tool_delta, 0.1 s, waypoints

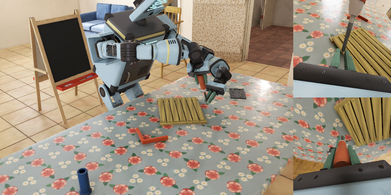R 272 591 1429, 27 90 33, -94 18 29, 34. L 323 734 1487, -56 50 -66, -76 0 65, 13. Base. Camera 810, -2 43 90, 100 4 0

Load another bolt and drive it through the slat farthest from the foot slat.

R502505490500501500466 L489498469500499500500 B500500500
